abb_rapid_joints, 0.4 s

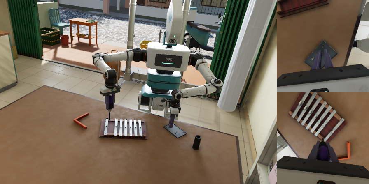R joints 72 72 -73 102 -94 93 -6, 422 -401 896, -3 1 -100, 58 -82 -2, 30. L joints 73 20 -92 94 -106 83 -17, 431 46 791, 0 0 -100, -100 3 0, 12. Torso joints 354. Base. Camera 1704 -251 1703, -89 3 -46, -2 100 9
T_ROB_R: MoveAbsJ [72.5,72.1,-73.1,101.8,-93.7,92.8,-6.1], vmax, fine, tool0;
T_ROB_R: g_MoveTo 30.4;
T_ROB_L: MoveAbsJ [73.3,20.1,-92.5,93.9,-106.4,82.8,-16.7], vmax, fine, tool0;
T_ROB_L: g_MoveTo 12.3;
Set_torso [353.7];
Set_base [0.0,0.0,0.0];

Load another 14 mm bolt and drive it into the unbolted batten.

T_ROB_R: MoveAbsJ [71.8,74.0,-73.6,109.4,-98.3,91.2,-0.3], vmax, fine, tool0;
T_ROB_R: g_MoveTo 20.8;
T_ROB_L: MoveAbsJ [73.3,20.0,-92.5,93.8,-106.4,82.8,-16.7], vmax, fine, tool0;
